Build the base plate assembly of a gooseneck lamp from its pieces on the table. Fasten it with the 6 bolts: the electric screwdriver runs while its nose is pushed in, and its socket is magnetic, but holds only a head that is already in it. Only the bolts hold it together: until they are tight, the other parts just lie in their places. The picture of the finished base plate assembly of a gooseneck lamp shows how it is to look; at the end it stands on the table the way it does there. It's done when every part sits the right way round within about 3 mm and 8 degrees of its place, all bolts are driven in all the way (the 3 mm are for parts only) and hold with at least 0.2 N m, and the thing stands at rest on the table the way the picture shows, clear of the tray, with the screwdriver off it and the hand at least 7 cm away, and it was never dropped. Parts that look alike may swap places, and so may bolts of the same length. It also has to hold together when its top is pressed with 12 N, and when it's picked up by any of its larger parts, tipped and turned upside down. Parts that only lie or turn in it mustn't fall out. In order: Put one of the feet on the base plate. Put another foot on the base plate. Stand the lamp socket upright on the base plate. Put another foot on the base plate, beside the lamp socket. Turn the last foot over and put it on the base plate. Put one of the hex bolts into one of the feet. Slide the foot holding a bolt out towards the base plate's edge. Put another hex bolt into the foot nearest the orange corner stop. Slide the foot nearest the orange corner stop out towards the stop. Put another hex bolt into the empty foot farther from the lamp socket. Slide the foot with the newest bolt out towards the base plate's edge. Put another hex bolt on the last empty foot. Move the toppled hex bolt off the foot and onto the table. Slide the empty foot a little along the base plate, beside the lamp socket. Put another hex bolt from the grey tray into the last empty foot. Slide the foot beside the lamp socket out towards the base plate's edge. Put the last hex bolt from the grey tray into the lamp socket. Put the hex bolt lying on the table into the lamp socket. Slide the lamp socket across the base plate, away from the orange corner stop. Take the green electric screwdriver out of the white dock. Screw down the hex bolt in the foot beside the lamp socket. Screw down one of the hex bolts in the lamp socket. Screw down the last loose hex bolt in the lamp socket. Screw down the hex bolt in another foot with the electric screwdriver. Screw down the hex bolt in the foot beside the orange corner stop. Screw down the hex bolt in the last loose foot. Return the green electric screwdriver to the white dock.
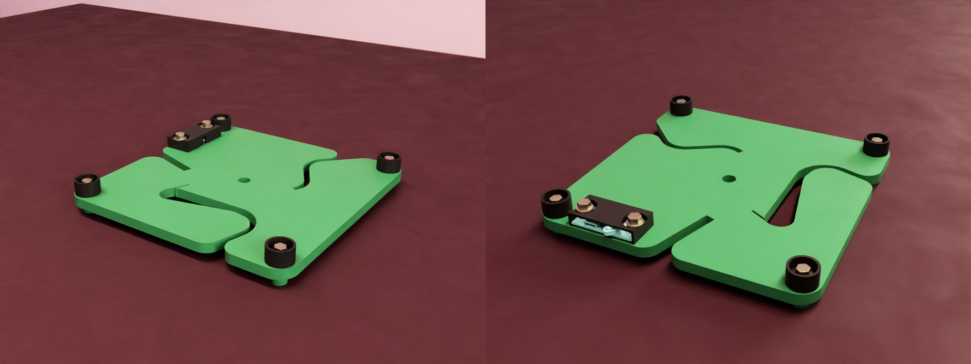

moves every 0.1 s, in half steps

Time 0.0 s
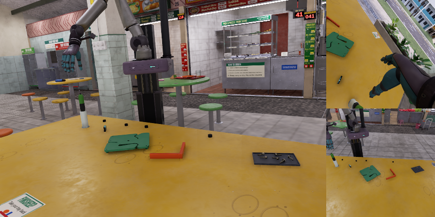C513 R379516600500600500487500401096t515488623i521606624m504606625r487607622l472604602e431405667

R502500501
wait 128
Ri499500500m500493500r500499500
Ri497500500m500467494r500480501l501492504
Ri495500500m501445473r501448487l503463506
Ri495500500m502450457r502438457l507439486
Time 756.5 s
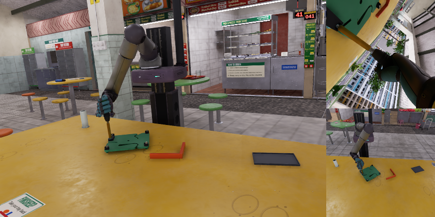C513 R414563533439511422579505439000t535564602i520539566m506539566r490535561l477535556e466480567

R498508503
hold
Rl500507496
hold
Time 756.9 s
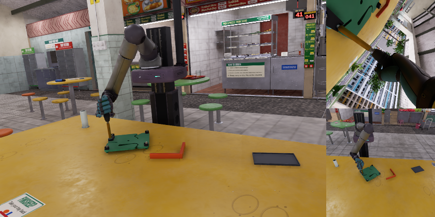C513 R414564533439511422579505439000t535564602i520539566m506539566r490535561l477535556e466480567

hold
R499506504
hold
R499506504
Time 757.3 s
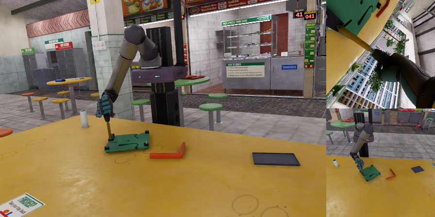C513 R414564533439511422579505439000t535564602i520539566m506539566r490535561l477535556e466481567

hold
R499506504
Rl501506495
R498506503
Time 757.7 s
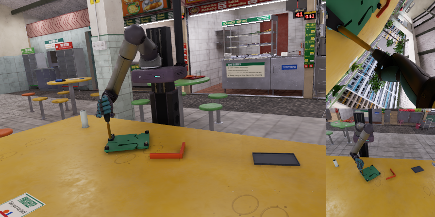C513 R414564533439511422579505439000t535564602i520539566m506539566r490535561l477535556e466481567

R498506503
Ri500507493
R499506504
Rr500509492
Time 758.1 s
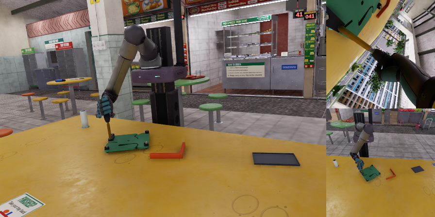C513 R414564533439511422579505439000t535564602i520539566m506539566r490535561l477535556e466481567

R499506504
hold
R498506503
hold
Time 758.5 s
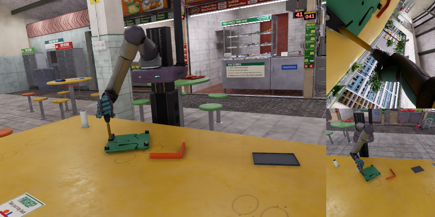C513 R414565533439511422579505439000t535564602i520539566m506539566r491536561l477535556e466481567

R498506503r499508491
hold
R499506504
Ri501506492
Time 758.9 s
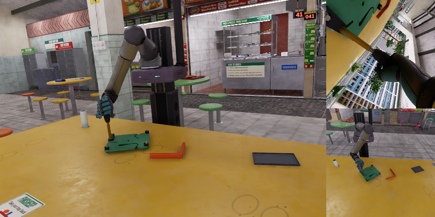C513 R414565533439511422579505439000t535565602i520540567m505539566r491536561l477535556e466482567

R498506503r499508491
hold
Ri501506492
R499506504
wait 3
Rl501506495
hold
hold
Rr499508490
hold
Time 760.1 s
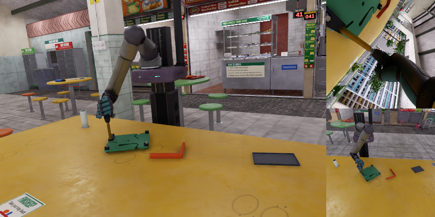C513 R414565533439511422579505439000t535565602i520539566m505539566r490536561l477535556e466481567

hold
hold
Re476498503
hold
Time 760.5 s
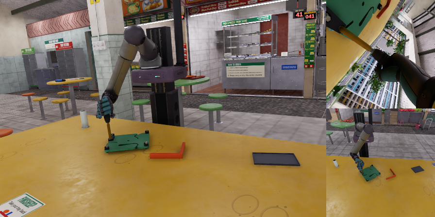C513 R414565533439511422579505439000t535564602i520539566m505539566r490535561l477535556e465481567

R498508503
hold
hold
Rr499508491
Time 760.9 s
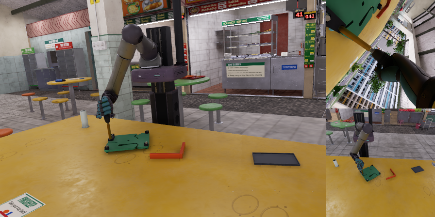C513 R414565533439511422579505439000t535564602i520539566m505539566r490535561l477535556e463480567

hold
Rm499507492l502507495
hold
hold
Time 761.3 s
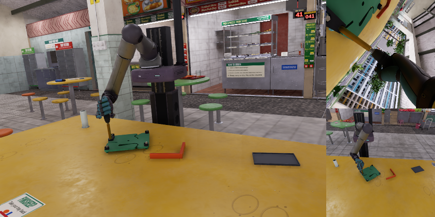C513 R414565533439511422579505439000t535564602i520539566m505539566r490535561l477535556e463480567

Ri501506492
hold
Rl501506495
Rm500507493
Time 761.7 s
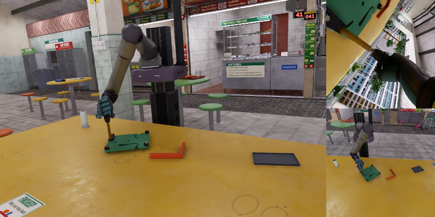C513 R414565533439511422579505439000t535564602i520539566m505539566r490535561l477535556e463480567

hold
hold
hold
hold
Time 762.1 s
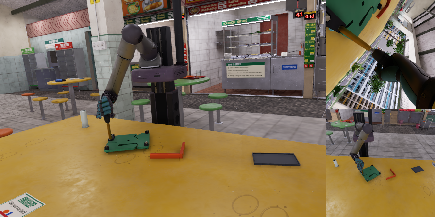C513 R414565533439511422579505439000t535564602i520539566m505539566r490535561l477535556e463480567

hold
Rm500507493
hold
hold
Rr499509492
Ri500506492
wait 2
Rl500506495
hold
Rr499508491
Ri501506492m501507493
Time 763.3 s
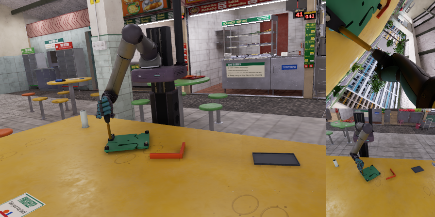C513 R414565533439511422579505439000t535564602i520539566m505539566r490535561l476535556e463480567

Rl501507496
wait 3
Rm500507492
hold
hold
Rl501506495
Rm499507492
hold
hold
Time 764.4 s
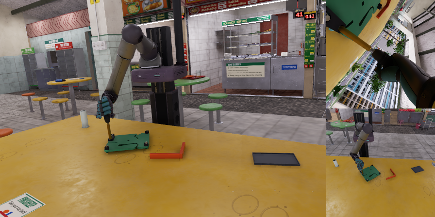C513 R414565533439511422579505439000t535564602i520539566m505539566r490535561l477535556e463480567

hold
Rm500507493
hold
Rr500508491
hold
Rl502507495
hold
hold
hold
Rr499508491
Rl501506495
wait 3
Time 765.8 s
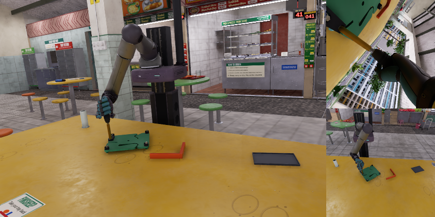C513 R414565533439511422579505439000t535564602i520539566m505539566r491535561l477535556e463480567

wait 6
Rm501507493l500506496
hold
hold
hold
Rl501507496
Rm500507492
R498502506
R499494504r499508490
R499484504
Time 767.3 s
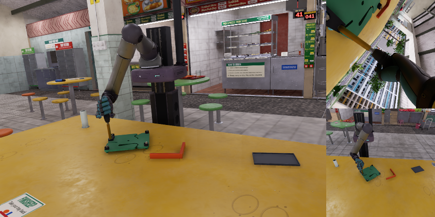C513 R414564533439511422579505439000t535564602i520539566m506539566r490535561l477535556e463479567

R499476504m499507493
R501468503l501506495
R502456497
R504460483502494501500r498509492
